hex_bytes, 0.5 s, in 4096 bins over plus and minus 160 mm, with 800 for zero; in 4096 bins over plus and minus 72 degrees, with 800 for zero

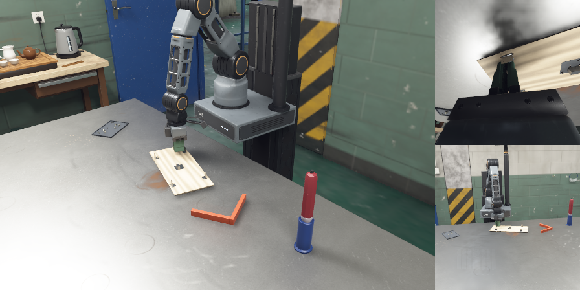R -157 688 1285, 0 100 1, 25 1 -97, 5. Base. Camera 1477, -1 47 88, 100 2 0

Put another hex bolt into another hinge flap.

8087F3824800800800F20800800800
